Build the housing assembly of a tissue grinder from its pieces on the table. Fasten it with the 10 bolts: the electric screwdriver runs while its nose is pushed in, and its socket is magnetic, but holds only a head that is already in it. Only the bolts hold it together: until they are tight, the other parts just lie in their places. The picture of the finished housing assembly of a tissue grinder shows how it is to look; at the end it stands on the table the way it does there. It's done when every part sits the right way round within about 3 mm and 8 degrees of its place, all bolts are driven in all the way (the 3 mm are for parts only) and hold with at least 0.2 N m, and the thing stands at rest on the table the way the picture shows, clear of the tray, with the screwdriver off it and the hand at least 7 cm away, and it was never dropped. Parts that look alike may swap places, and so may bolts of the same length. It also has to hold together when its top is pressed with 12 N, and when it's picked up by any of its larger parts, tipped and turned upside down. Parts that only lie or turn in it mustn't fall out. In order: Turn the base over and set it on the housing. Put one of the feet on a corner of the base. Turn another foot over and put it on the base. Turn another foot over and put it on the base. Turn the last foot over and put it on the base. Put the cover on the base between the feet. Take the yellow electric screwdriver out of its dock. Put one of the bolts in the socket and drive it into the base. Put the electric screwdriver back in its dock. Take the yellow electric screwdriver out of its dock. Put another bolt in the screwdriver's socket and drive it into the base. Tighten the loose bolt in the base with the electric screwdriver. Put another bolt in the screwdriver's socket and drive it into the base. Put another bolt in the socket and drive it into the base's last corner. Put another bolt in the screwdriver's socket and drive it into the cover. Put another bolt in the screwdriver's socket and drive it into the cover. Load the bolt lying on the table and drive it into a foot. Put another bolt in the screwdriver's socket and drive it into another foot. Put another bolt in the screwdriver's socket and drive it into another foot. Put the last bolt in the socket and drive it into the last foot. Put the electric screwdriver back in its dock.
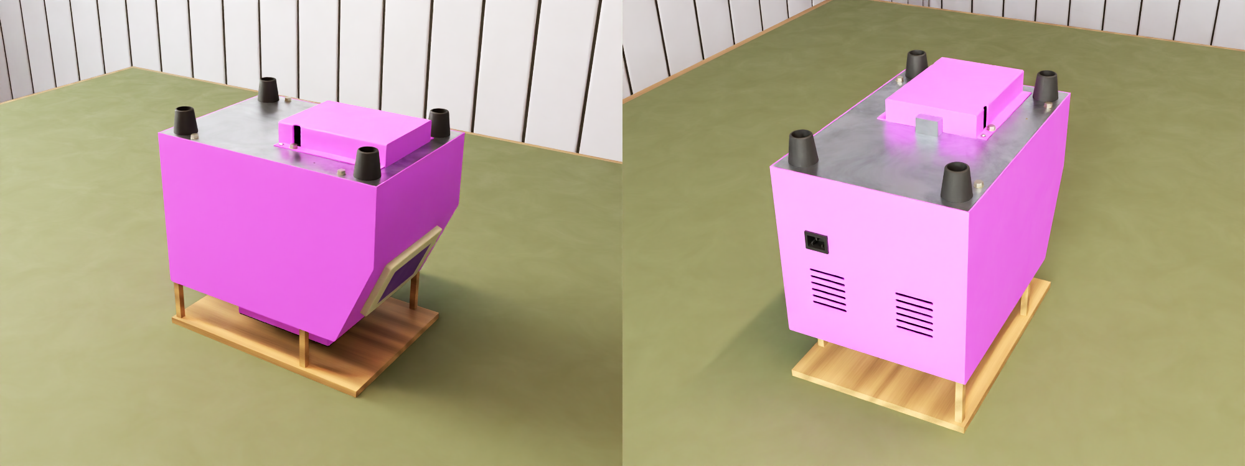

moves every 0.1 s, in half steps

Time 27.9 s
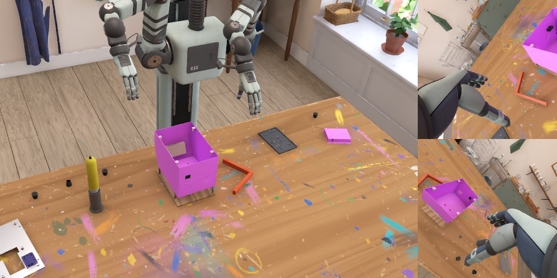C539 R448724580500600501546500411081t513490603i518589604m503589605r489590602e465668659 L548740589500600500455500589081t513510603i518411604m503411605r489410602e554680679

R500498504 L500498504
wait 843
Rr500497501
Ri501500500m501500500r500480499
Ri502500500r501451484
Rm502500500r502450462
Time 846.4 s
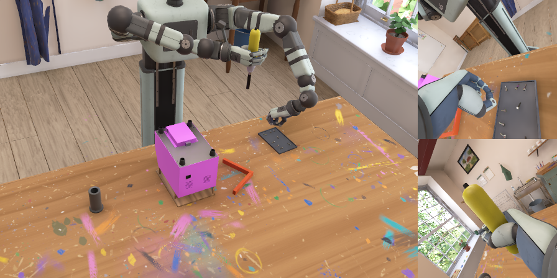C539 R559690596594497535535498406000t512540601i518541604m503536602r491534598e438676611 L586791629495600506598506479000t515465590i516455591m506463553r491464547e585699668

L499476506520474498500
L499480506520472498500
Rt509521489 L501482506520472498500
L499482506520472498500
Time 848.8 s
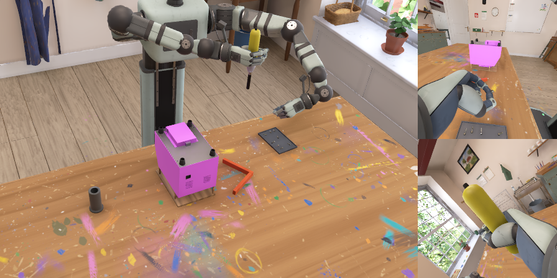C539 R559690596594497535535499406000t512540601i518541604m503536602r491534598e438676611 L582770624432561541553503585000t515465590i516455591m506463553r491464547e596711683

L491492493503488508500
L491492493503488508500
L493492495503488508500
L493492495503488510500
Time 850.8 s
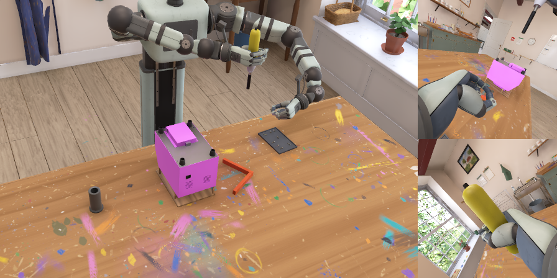C539 R559690596594497535535499406000t512540601i518541604m503536602r491535598e438676611 L576763614405531508509502600000t515465590i516455591m506463553r491464547e600726700

L491492491501490508500
L491492491499490508500
L491492491499488508500
L491494491501488508500
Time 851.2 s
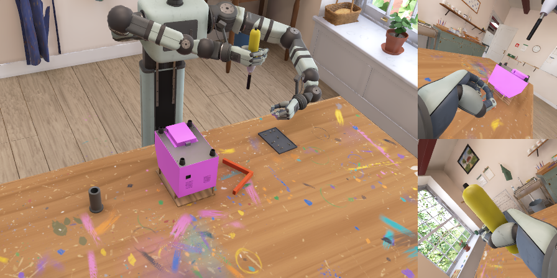C539 R559690596594497535535499406000t512540601i518541604m503536602r491535598e438676611 L575761611403525500501502600000t515465590i516455591m506463553r491464547e600729703

L491492491501488508500t500496498
L491492491499488508500
L491492491499490508500
L491494491499490508500
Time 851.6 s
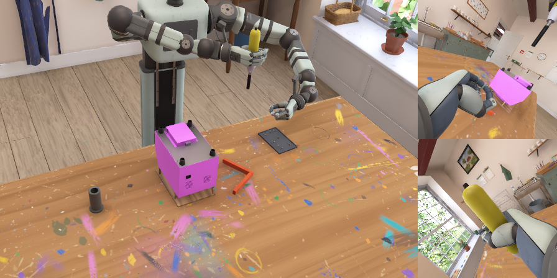C539 R559690596594497535535499406000t512540601i518541604m503536602r491535598e438676611 L573760608402519492492502600000t515465590i516455591m506463553r491464547e600731705

L491494491499488508500e495520507
L491494491501488508500
L489492491501490508500
L489492491499488508500
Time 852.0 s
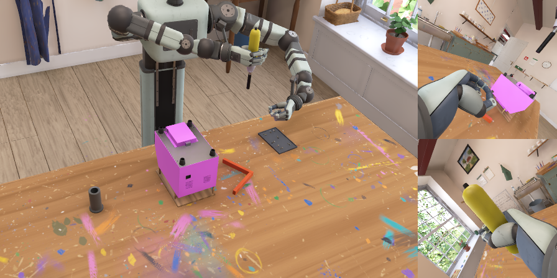C539 R559690596594497535535498406000t512540601i518541604m503536602r491535598e438676611 L572759606402514485485501599000t515465590i516455591m506463553r491464547e599734707

L489492489499488508500
L489492487499486510500
L486492485497486510500
L486492483495486511500
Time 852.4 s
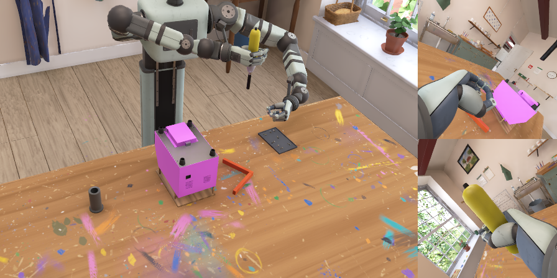C539 R559690596594497535535499406000t512540601i518541604m503536602r491535598e438676611 L570757603403507475475501597000t515465590i516455591m506463553r491464547e598737708

L486490481495484511500
L484490482495484511500
L484490482495484511500
L484490482495484511500
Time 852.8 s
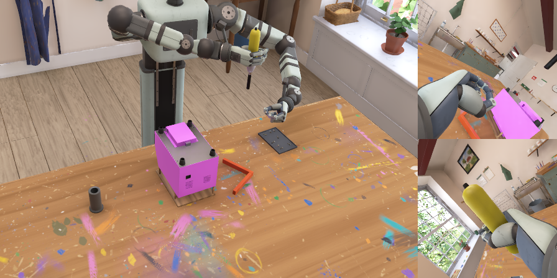C539 R559690596594497535535499406000t512540601i518541604m503536602r491535598e438676611 L567755597407497463463502593000t515465590i516455591m506463553r491464547e597741708

L486492481495484509500
L486492481495484511500
L486490481495486511500
L484490482495486511500
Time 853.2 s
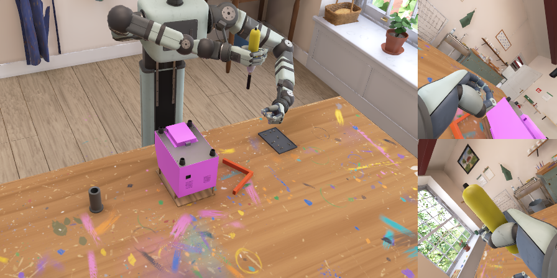C539 R559690596594497535535499406000t512540601i518541604m503536602r491535598e438676611 L565753593412488453453501588000t515466590i516455591m506463553r491464547e595745707

L482490482495484511500
L484490484497486508500
L486492485497488506500
L489494491497490506500e489522491
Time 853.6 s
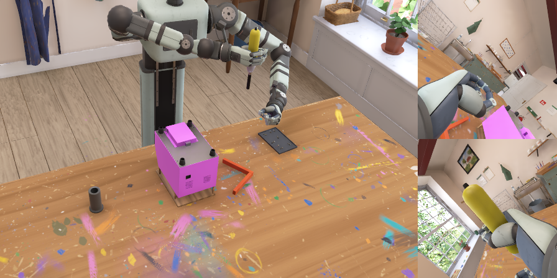C539 R559690596594497535535499406000t512540601i518541604m503536602r491535598e438676611 L563752588419481445444500583000t515466590i516455591m506463553r491464547e593749705

L493496495
L496496498
L496496500500498500500
hold
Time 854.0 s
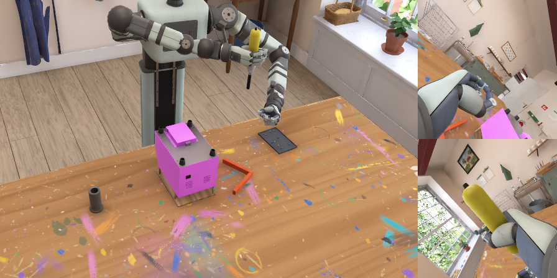C539 R559690596594497535535499406000t512540601i518541604m503536602r491535598e438676611 L562751587421479443441500581000t515466590i516455591m506463553r491464547e592751704

hold
hold
hold
hold
hold
hold
hold
hold
hold
hold
hold
hold
hold
Rr500501500
hold
hold
Rt509520489i497474482r500503502
hold
hold
hold
Rt510520489
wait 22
Rt510521489
hold
hold
hold
hold
hold
hold
hold
hold
hold
hold
hold
hold
Rt511521489
hold
hold
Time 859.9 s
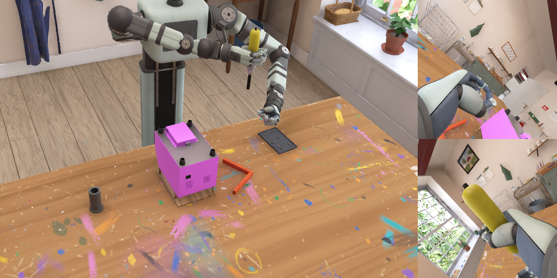C539 R559690596594497535535499406000t512540601i518538603m503536602r491538600e438676611 L562751587421479442441500581000t515466590i516455591m506463553r491464547e592751704

Rt511521488
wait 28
R498498502t506525484i498484491
R500506500498498502500
R506516497498496502500i498483491
R513532493500494502500
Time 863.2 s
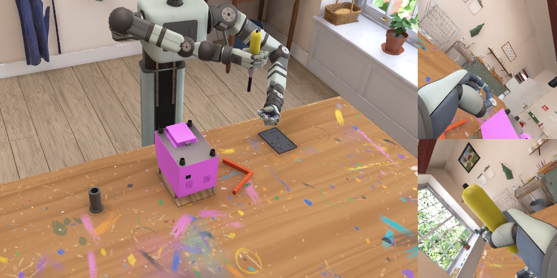C539 R560692595593498537537498407000t512542600i518541604m503537602r491538600e439677610 L562751588421479442441500581000t515466590i516455591m506463553r491464547e592751704

R519544492502492500500
R523554489502490500500i498480489
R525554489500488502500t506523486
R523552489500490502500
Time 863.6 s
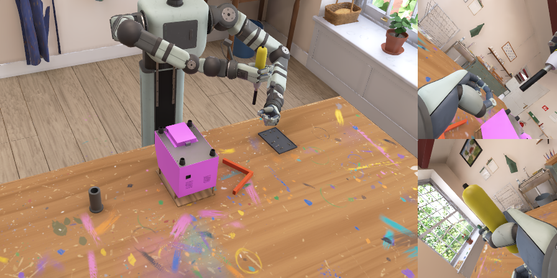C539 R565703593590497543543500410000t511542599i518541604m503537602r491538600e445686607 L562751587421479442441500581000t515466590i516455591m506463553r491464547e592751704

R521548492500490500500
R515536494500492500500
R508522497
R500508498
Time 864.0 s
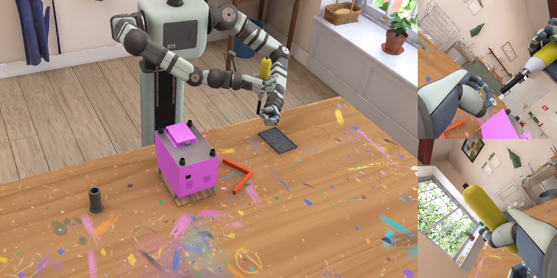C539 R569712591588497548548500412000t511542599i518541604m503537603r491538600e451693606 L562751587421479442441500581000t515466590i516455591m506463553r491464547e592751704

hold
R496496502
hold
Re508496503
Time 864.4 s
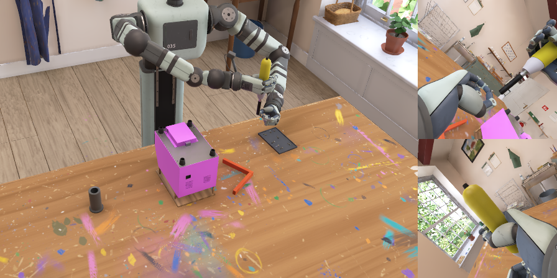C539 R569712591588497548548500412000t511542599i518541604m503537603r491538600e451694606 L562751587421479442441500581000t515466590i516455591m506463553r491464547e592751704

hold
hold
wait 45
R498496504
R503496506
